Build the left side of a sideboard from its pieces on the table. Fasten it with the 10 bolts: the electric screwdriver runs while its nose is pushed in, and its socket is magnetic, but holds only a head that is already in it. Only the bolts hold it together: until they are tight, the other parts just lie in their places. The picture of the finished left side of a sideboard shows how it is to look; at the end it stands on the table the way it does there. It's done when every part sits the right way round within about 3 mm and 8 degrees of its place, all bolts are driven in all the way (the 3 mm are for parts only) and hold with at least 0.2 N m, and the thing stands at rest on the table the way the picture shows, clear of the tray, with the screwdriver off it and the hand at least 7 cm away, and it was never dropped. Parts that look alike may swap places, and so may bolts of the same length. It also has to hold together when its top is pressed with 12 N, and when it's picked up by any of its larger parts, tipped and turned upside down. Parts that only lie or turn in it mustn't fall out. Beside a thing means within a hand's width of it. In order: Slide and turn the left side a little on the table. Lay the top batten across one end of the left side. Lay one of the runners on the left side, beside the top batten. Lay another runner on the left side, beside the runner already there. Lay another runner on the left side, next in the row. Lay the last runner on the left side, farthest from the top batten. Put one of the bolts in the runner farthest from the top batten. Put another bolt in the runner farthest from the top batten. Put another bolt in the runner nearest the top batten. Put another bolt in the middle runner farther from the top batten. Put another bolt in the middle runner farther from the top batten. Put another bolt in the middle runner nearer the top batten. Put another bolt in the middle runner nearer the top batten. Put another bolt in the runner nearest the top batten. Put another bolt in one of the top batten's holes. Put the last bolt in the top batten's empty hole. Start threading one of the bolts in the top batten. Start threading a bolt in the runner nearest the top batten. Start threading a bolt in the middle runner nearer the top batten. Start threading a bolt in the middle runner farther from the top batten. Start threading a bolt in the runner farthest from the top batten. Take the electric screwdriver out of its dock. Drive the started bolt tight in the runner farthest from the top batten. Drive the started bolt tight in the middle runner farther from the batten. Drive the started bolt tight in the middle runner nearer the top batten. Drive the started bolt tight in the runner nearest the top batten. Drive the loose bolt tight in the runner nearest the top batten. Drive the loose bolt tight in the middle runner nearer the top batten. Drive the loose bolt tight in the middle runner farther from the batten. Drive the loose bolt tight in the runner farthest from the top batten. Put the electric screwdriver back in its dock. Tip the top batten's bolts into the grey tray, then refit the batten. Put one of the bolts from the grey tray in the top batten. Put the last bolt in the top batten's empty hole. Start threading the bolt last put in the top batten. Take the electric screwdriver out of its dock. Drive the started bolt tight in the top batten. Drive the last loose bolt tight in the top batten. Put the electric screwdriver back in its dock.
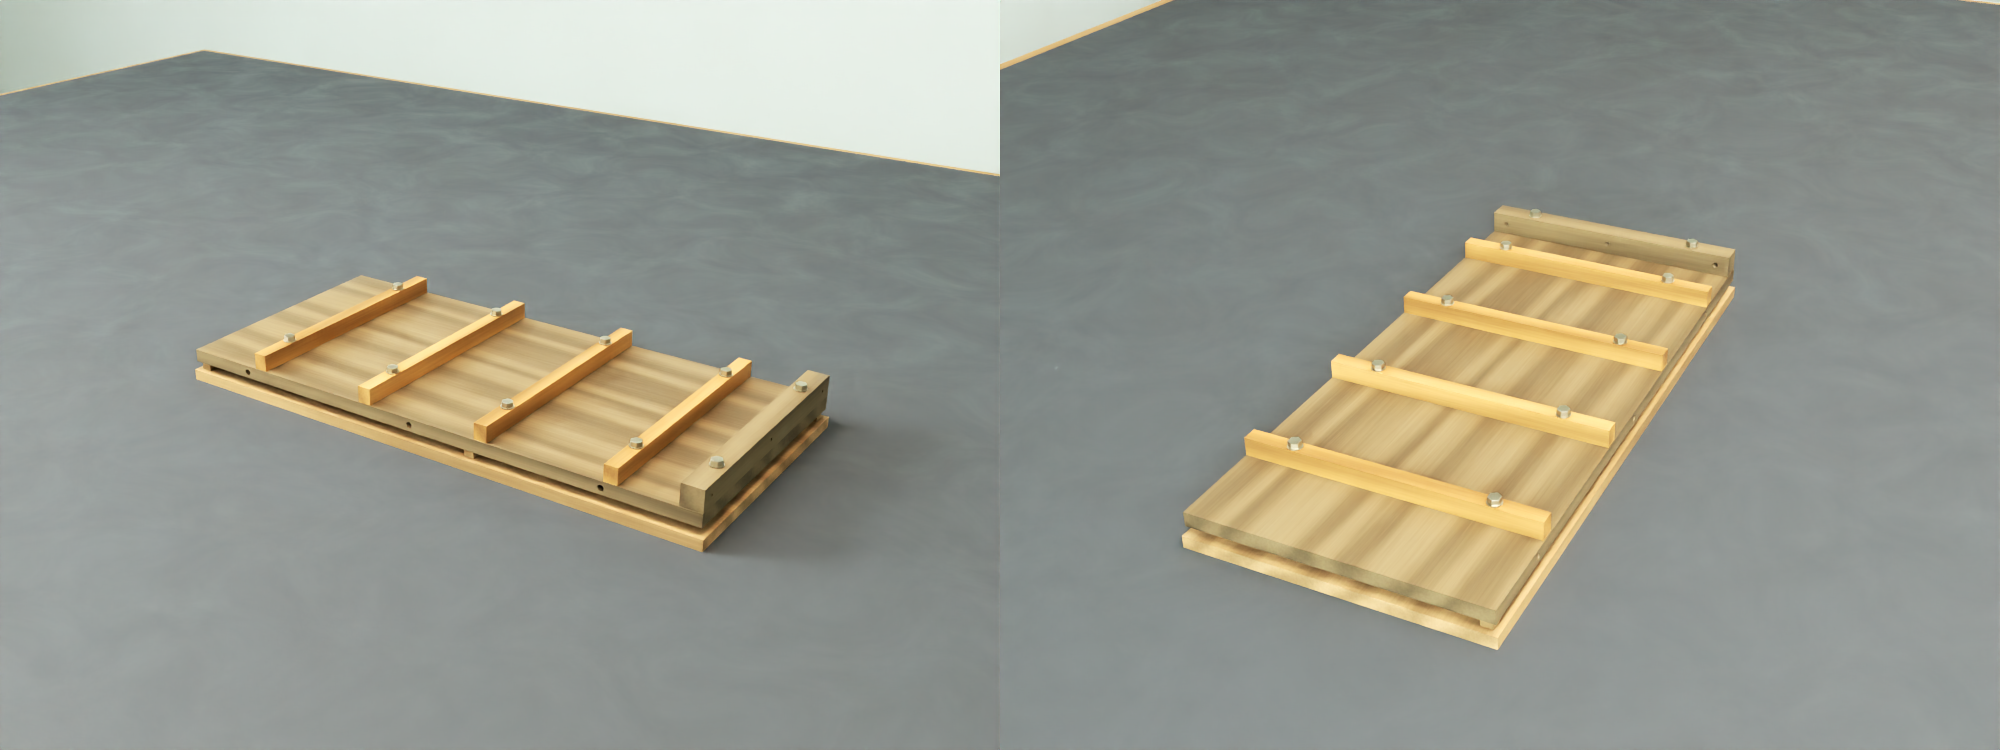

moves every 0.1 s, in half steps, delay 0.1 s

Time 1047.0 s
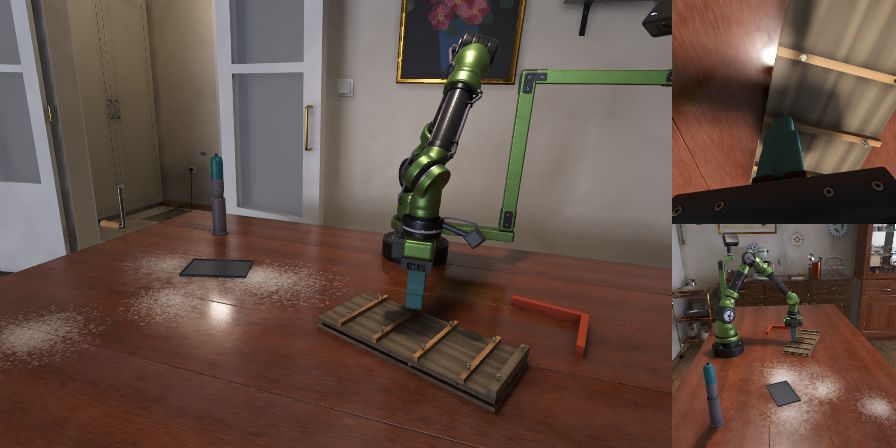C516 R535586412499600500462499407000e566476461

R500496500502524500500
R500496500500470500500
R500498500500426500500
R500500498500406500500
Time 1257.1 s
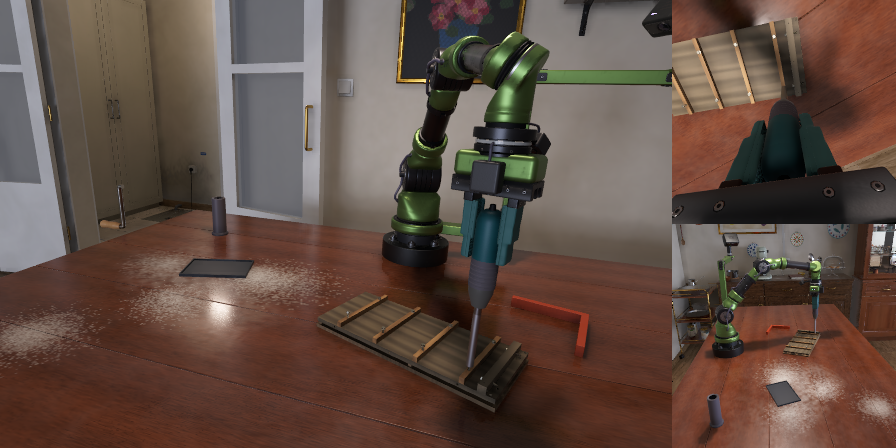C516 R548548371498600498577500436034e552484449

hold
hold
hold
hold
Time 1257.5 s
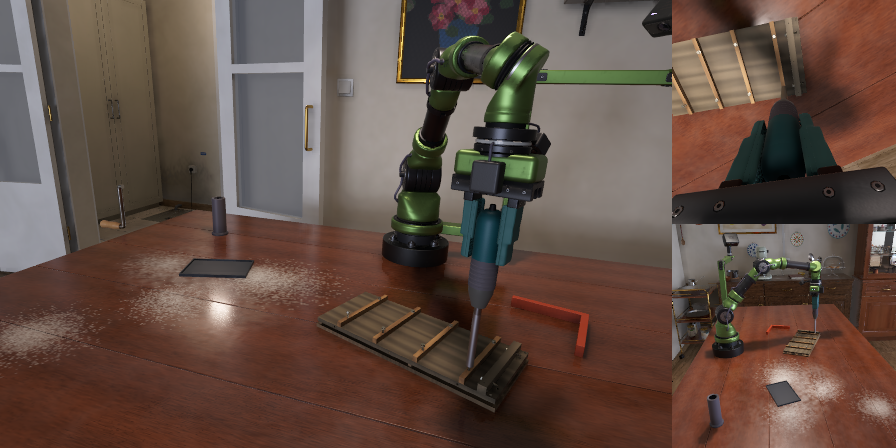C516 R548548371498600498576500436034e552484449

hold
hold
R500508500
R500510500
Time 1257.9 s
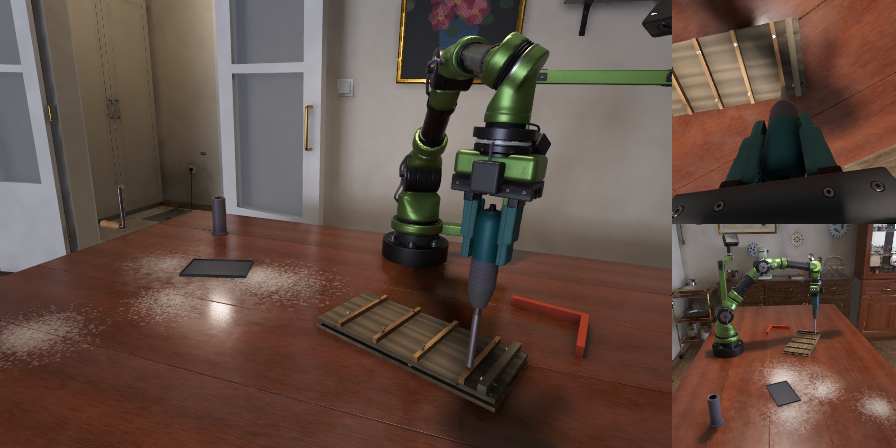C516 R548548371498600498576500436034e552484449

R500512500
R500512500
hold
R500512500
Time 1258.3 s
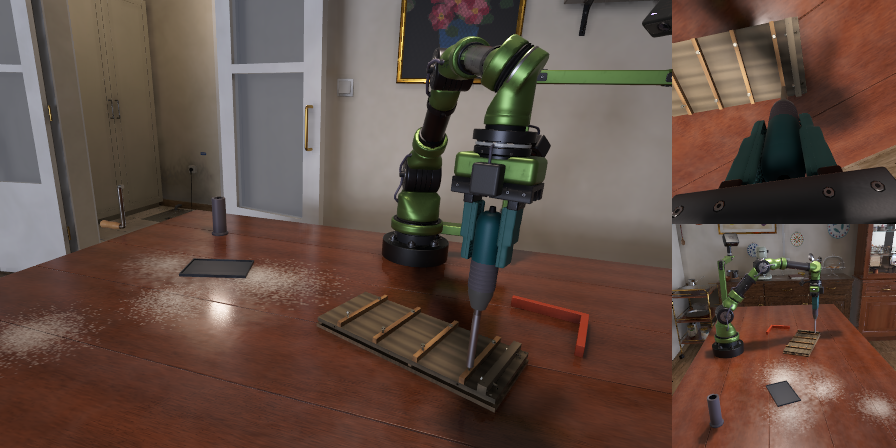C516 R548548371498600498576500436034e552484449

hold
R500512500
R500514500
hold
